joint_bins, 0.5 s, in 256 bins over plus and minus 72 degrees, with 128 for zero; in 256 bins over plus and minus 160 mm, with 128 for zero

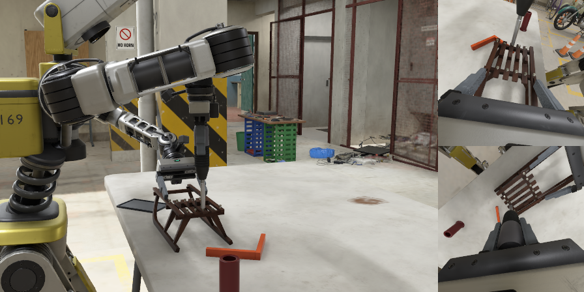R joints 107 21 -95 111 -76 85 -72, 356 -25 252, 2 0 -100, 34 94 1, 37. L joints 53 66 -85 115 -55 34 -77, 347 104 107, 3 -85 -52, -100 -3 0, 103. Torso joints 405. Base. Camera 22 -1134 447, 32 93 -16, 95 -32 0

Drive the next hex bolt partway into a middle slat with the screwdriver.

129 128 129 128 129 129 128 63 128 128 128 128 128 128 128 239 128 128 128 128
